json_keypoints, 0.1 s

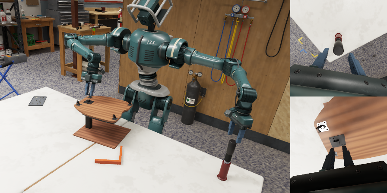R 425 -146 237, 26 5 -97, -18 98 0, 22. L 339 669 248, 0 0 -100, -71 -70 0, 56. Base. Camera 1336 731 808, -80 -44 -41, -52 85 10
{"right": {"points": [394.8, -151.8, 353.2, 429.2, -166.5, 237.3, 421.8, -125.3, 237.4]}, "left": {"points": [339.2, 668.8, 368.4, 312.2, 641.8, 248.4, 366.6, 695.5, 248.4]}, "base": [0.0, 0.0, 0.000]}

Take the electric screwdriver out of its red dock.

{"right": {"points": [395.0, -151.6, 362.3, 429.2, -166.5, 246.3, 421.8, -125.3, 246.4]}, "left": {"points": [339.2, 668.8, 368.3, 312.3, 641.8, 248.3, 366.6, 695.5, 248.3]}}
